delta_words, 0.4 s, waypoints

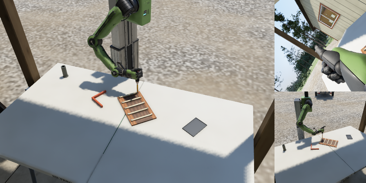R 49 983 1395, 94 -12 33, 33 -4 -94, 0, tips 66 95 80, 22 35 63, 5 32 59, -12 32 60. Base. Camera 1197, -1 65 76, 100 1 0

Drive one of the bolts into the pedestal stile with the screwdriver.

R right 3 down 6 away 2 tipnear 1 cw 1 tipleft 1t499501500i499504497m500505498r500503497 B500500500
